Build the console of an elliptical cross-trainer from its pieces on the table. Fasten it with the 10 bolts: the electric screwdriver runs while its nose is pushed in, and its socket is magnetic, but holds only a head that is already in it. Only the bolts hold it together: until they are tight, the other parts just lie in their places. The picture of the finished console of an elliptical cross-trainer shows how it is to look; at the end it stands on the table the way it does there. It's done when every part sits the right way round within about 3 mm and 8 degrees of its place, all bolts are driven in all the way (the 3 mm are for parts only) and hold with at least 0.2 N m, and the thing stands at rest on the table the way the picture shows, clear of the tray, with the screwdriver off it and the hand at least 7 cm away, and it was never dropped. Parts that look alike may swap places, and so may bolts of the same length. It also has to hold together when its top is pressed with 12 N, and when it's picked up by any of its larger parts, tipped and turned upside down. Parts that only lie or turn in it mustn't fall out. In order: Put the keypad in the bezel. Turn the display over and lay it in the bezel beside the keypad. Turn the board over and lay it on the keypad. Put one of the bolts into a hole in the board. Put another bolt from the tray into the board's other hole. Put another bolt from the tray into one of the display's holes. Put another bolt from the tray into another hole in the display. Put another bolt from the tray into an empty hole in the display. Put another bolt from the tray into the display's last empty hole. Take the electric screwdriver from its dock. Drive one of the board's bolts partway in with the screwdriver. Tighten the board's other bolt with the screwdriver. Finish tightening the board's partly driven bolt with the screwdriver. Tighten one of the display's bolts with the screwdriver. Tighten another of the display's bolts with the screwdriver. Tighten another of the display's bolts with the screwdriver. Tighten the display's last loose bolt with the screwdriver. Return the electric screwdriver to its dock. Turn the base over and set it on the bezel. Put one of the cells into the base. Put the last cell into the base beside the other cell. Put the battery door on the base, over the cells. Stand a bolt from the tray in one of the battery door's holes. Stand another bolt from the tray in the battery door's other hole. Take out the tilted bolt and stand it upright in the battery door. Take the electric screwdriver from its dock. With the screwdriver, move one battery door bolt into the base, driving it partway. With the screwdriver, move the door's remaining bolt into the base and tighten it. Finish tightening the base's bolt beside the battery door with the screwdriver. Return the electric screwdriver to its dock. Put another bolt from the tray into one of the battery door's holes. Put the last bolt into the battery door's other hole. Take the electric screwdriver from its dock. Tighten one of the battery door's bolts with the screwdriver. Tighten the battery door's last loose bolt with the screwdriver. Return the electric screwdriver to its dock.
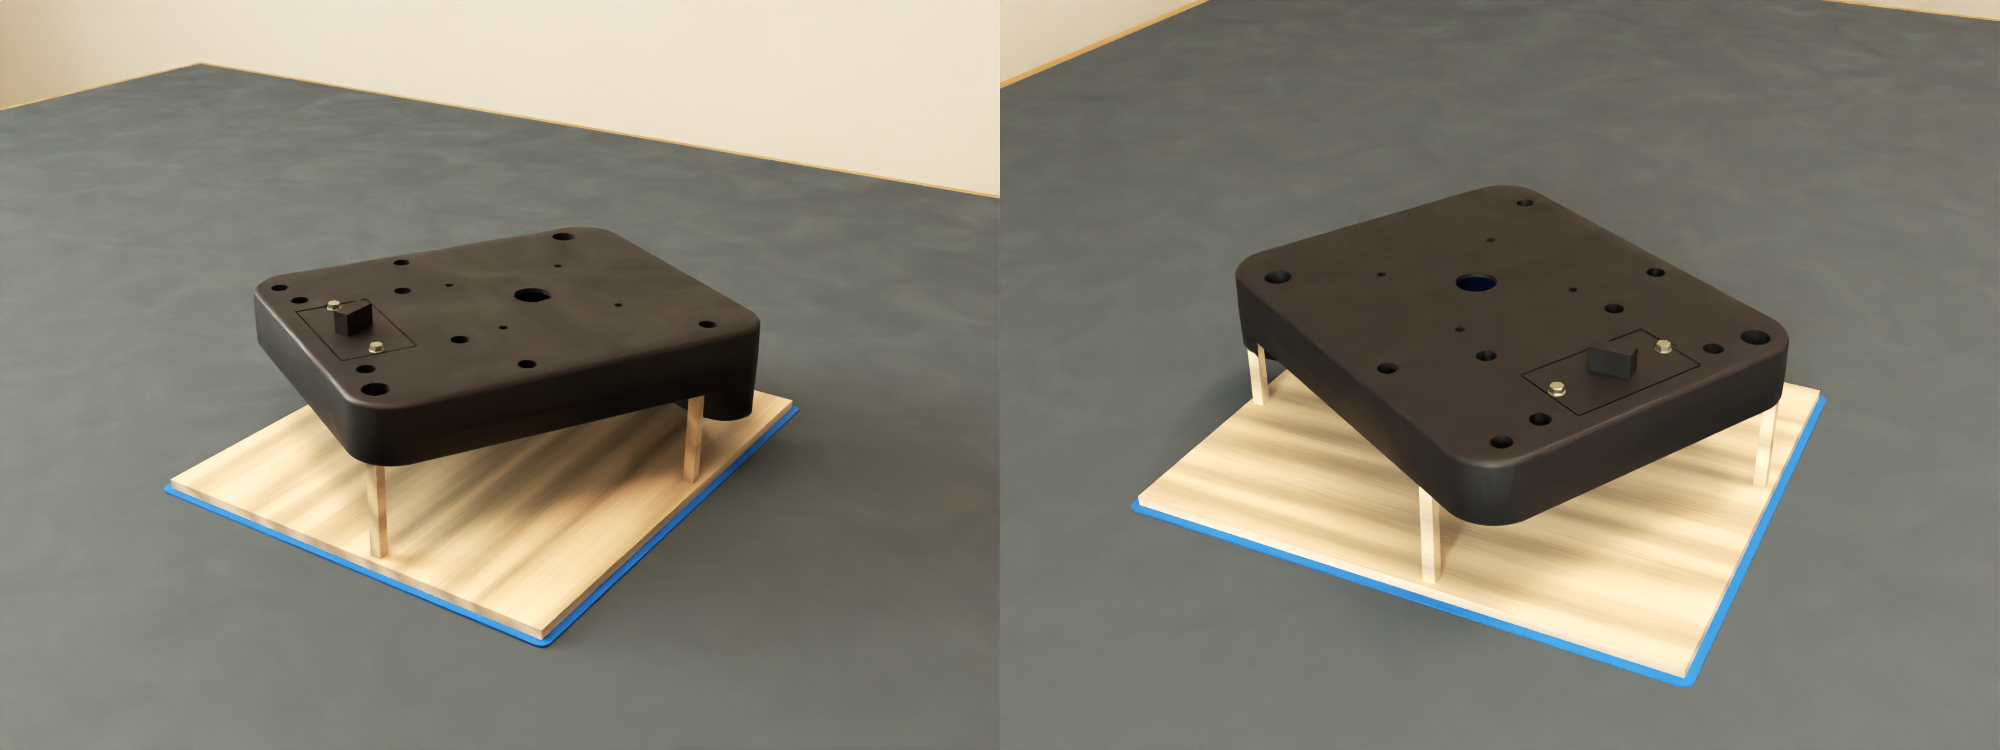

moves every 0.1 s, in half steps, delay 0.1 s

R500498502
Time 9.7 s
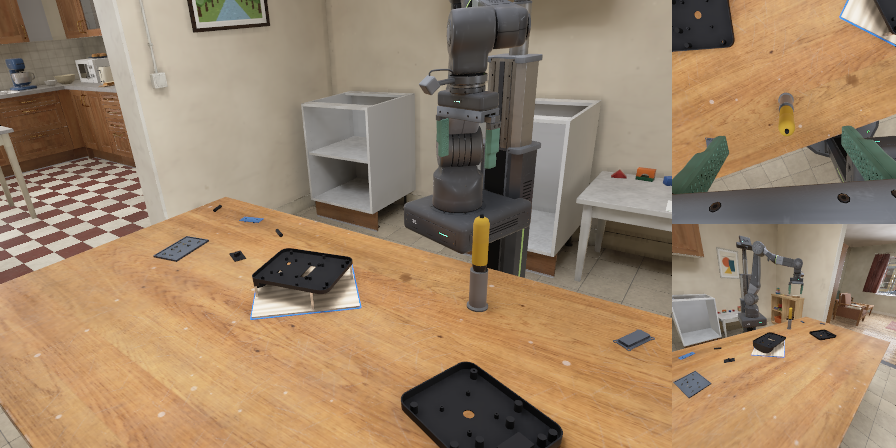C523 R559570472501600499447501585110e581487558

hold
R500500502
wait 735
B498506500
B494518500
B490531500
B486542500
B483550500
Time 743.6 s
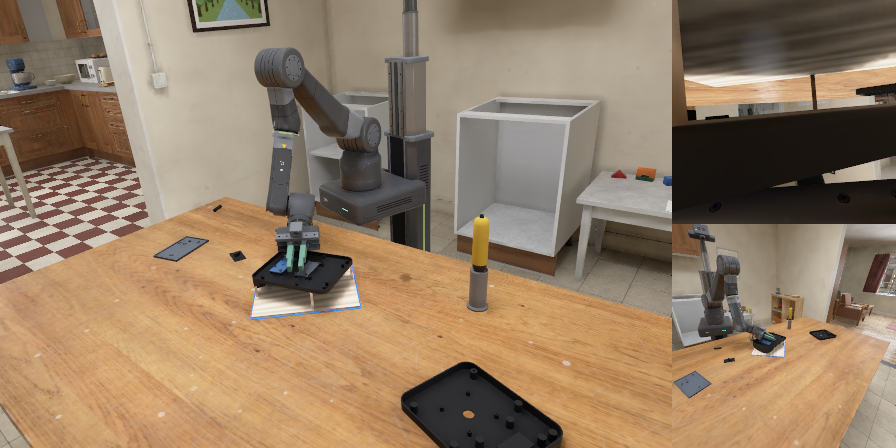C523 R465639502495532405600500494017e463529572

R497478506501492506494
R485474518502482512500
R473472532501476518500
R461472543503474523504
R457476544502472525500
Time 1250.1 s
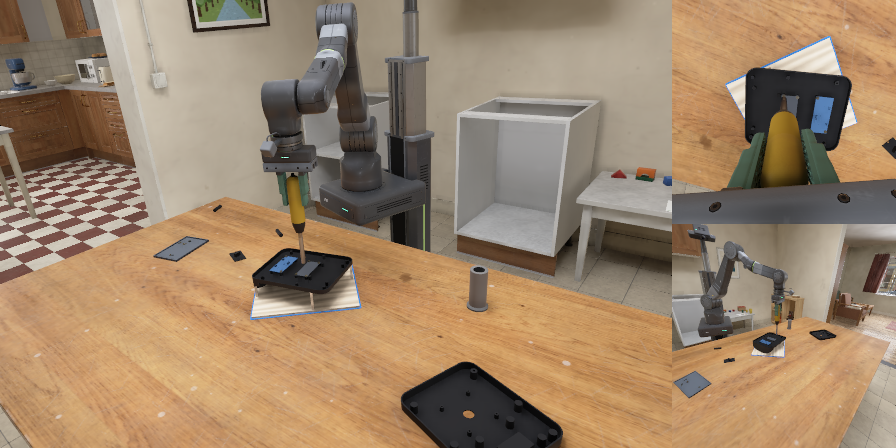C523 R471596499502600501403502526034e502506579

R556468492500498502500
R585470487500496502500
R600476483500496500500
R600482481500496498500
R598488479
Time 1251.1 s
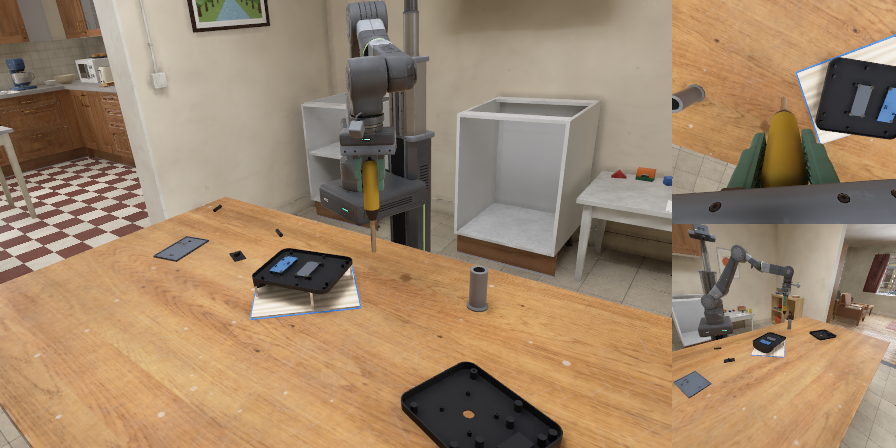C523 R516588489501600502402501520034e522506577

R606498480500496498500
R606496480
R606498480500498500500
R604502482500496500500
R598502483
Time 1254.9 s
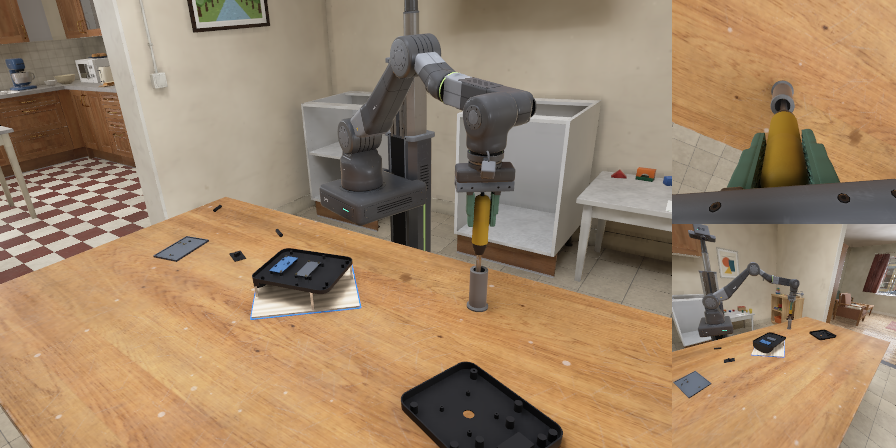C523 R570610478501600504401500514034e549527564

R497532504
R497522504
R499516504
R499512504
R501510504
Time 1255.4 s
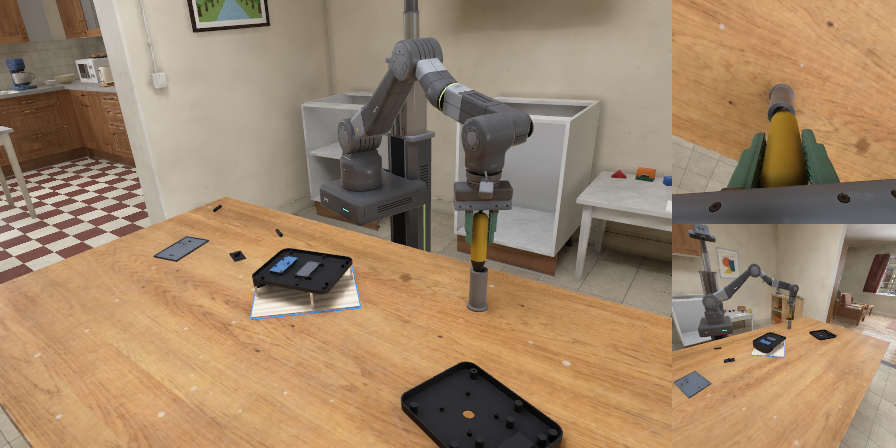C523 R570618479501600503401500514034e549529562

R501514504
hold
hold
hold
hold
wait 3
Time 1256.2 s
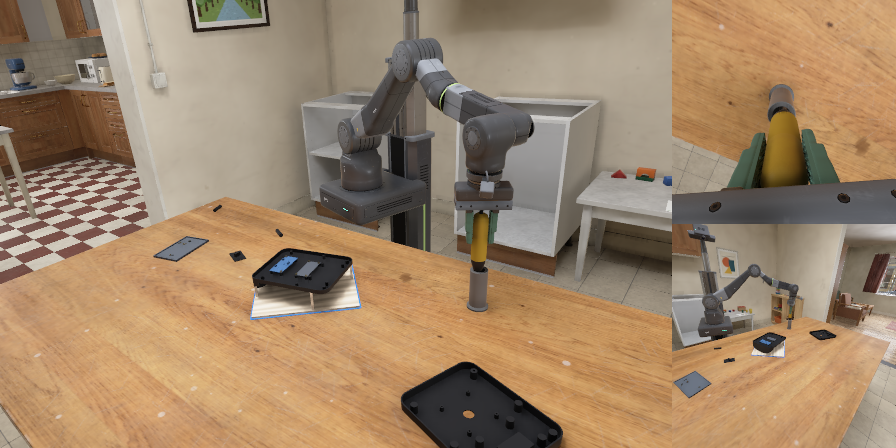C523 R570618479500600503401500514034e550530562

hold
R499512504
R499504504
R499496504
R499486504
R499478504
R498478502
R498484502
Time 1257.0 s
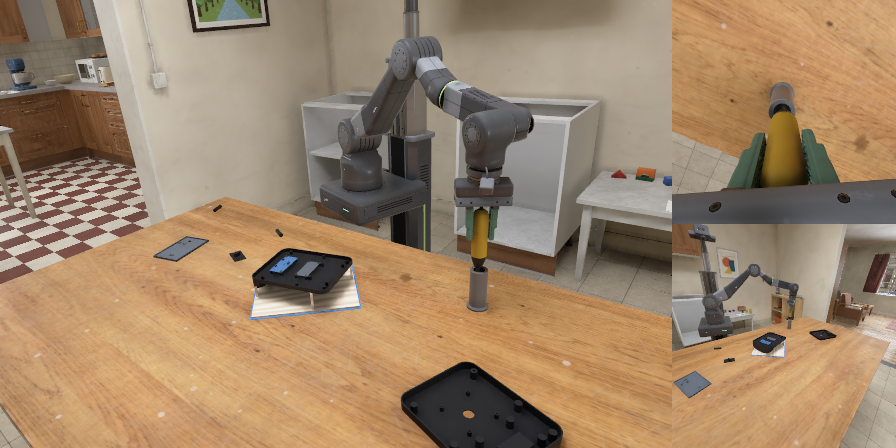C523 R570615479501600504401500514034e549529563

R498490502
hold
hold
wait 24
R500500502
R502508500
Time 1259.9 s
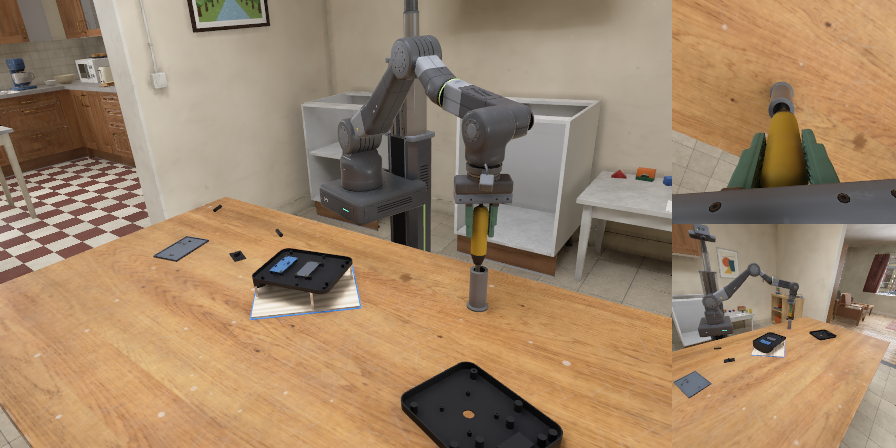C523 R570614479501600504401500514034e549528563

R502516500
R502518500
R500514502
R500510502
R498508502
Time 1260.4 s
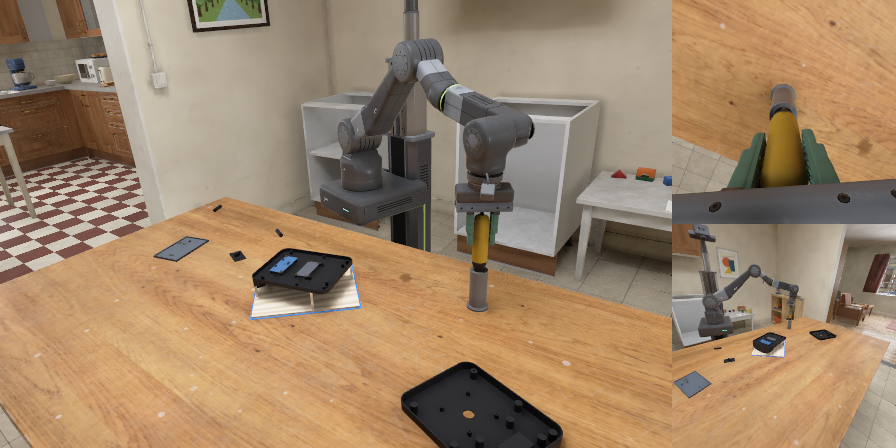C523 R570619479501600504401500514034e550530562

R498504502
hold
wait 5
R499500504500500500526
hold
hold
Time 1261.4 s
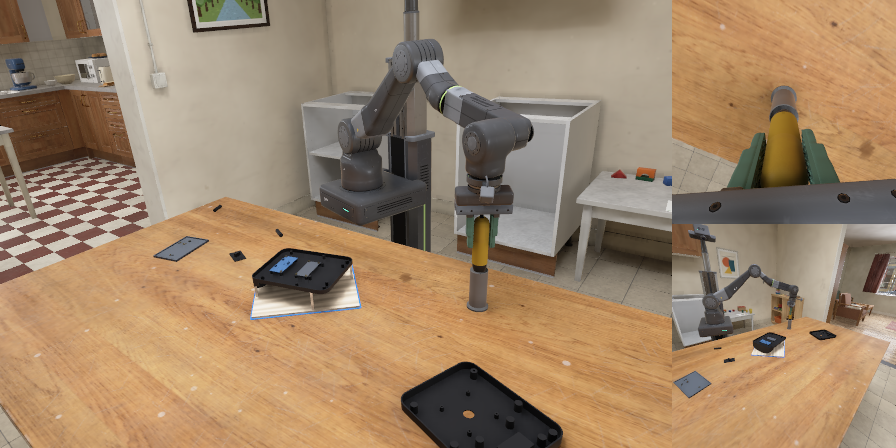C523 R570620478501600503401501514034e550530562

hold
hold
hold
hold
hold
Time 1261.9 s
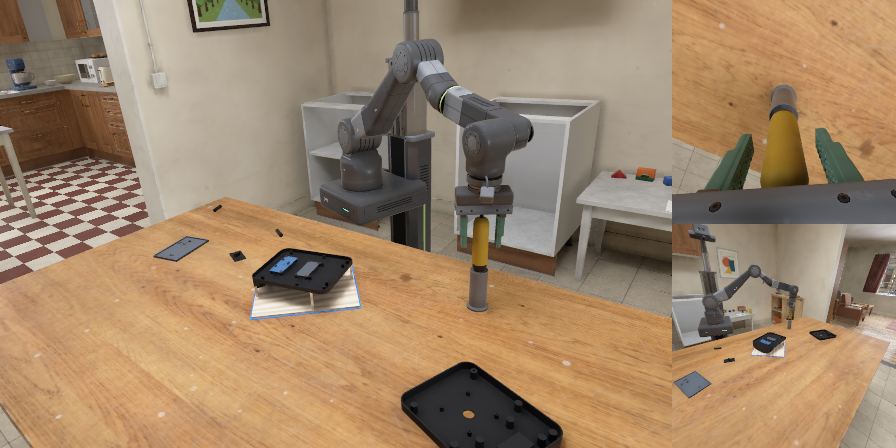C523 R570620479501600503401501514060e550530562

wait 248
R498480502
R498454502
R498426502
R495408505
R495412505
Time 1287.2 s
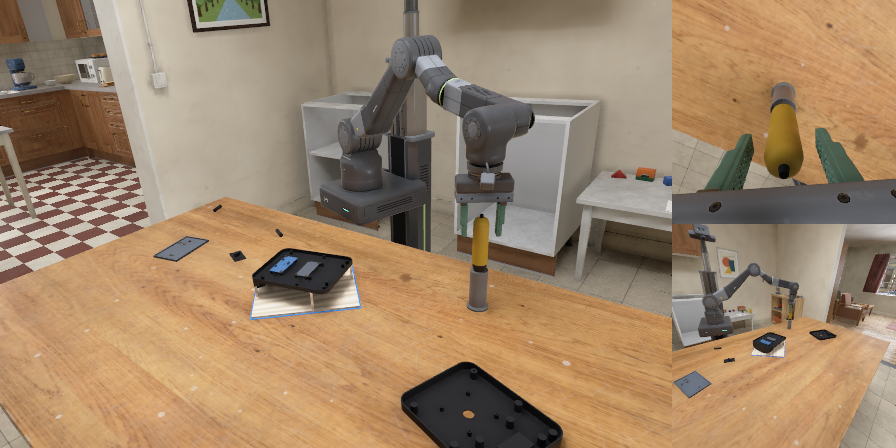C523 R570611479501600503401501514060e549527563

R498426502
R500448498
R502466500
R500482502
R500492502
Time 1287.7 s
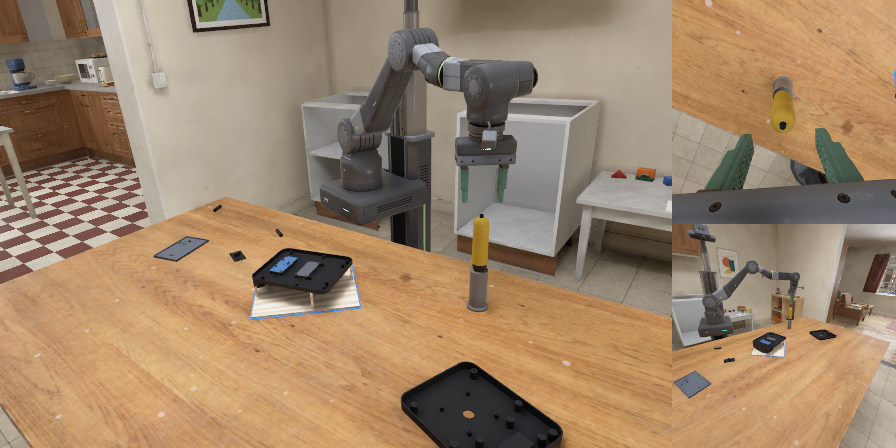C523 R570594479501600503401501514060e548524566

hold
hold
hold
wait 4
B499503500
B497509500
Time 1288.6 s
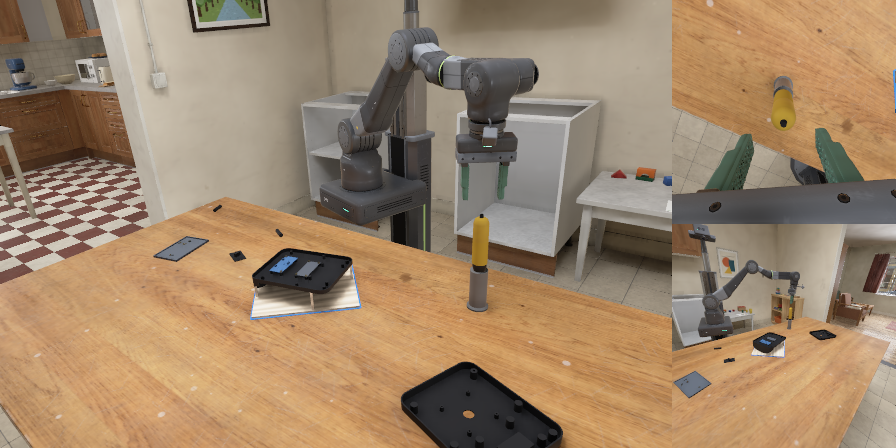C523 R570593479501600503401501514060e548524566

B494517500
B492525500
B490533500
B487540500
B485546500
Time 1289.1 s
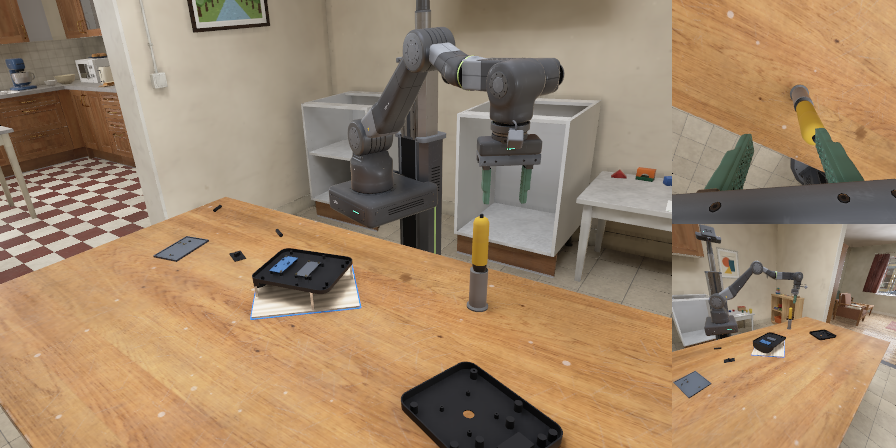C523 R580593470501600503401501514060e557524558

B483552500
B482556500
B481560500
B480563500
B479564500
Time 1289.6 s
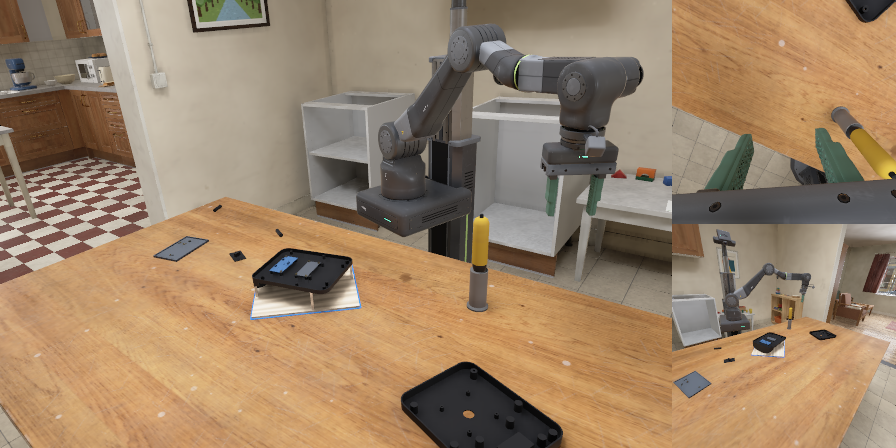C523 R605593449501600503401501514060e580524538

B479565500
B479565500
B479564500
B480561500
B481558500
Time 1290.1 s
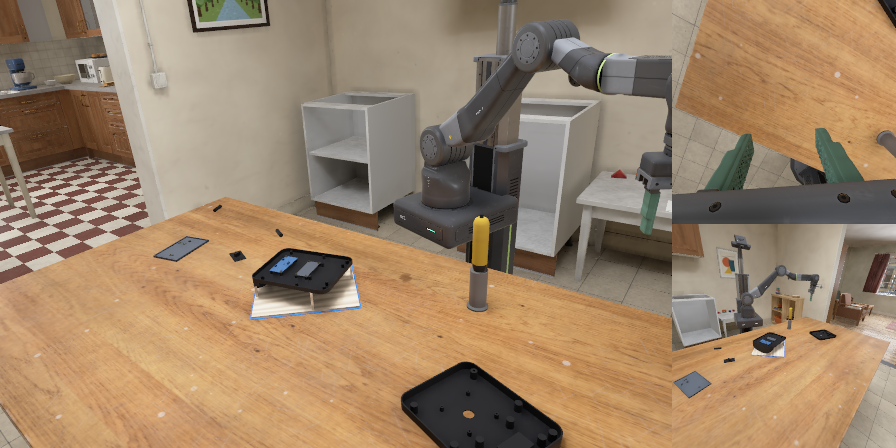C523 R634593424501600503401501514060e609524514

B483553500
B485548500
B486542500
B488536500
B491529500
